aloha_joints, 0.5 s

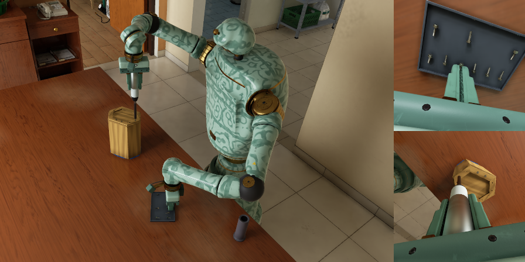R joints 126 26 -93 90 -109 122 -57, 489 -107 372, 0 0 -100, 98 -17 0, 31. L joints 66 50 -78 105 -144 98 8, 455 246 15, 0 0 -100, -29 -96 0, 2. Torso joints 280. Base. Camera 835 1080 1133, -38 -69 -62, -90 42 9
[1.147, 0.870, -1.365, 1.828, -2.519, 1.703, 0.136, 0.02, 2.196, 0.453, -1.619, 1.568, -1.900, 2.136, -1.001, 0.28, 0.280, 0.000, 0.000, 0.000]

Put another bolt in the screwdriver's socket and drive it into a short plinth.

[1.144, 0.869, -1.366, 1.824, -2.520, 1.701, 0.135, 0.05, 2.200, 0.464, -1.621, 1.569, -1.897, 2.139, -1.011, 0.00, 0.280, 0.000, 0.000, 0.000]
